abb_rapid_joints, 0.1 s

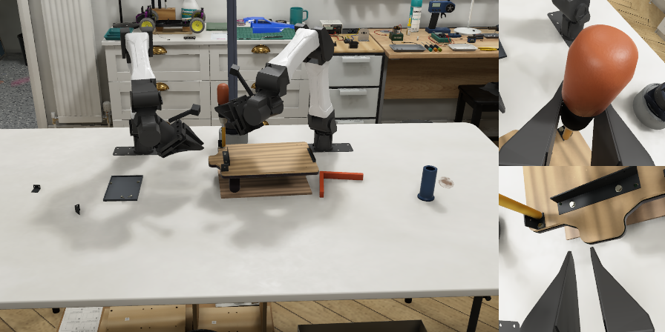R joints 11 8 111 71 48 100, 304 -103 128, -26 64 -72, 95 6 -30, 17. L joints 37 14 97 68 27 91, 226 -41 215, -53 -71 -46, -80 60 0, 29. Camera 1876 -40 835, -90 5 -44, 5 100 0
T_ROB_R: MoveAbsJ [10.9,8.4,111.2,71.2,47.5,99.6], vmax, fine, tool0;
T_ROB_R: g_MoveTo 16.8;
T_ROB_L: MoveAbsJ [37.0,14.3,96.9,67.8,27.2,91.1], vmax, fine, tool0;
T_ROB_L: g_MoveTo 29.3;

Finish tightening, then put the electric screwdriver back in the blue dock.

T_ROB_L: MoveAbsJ [37.0,14.6,96.9,67.8,27.3,91.1], vmax, fine, tool0;
T_ROB_L: g_MoveTo 19.2;
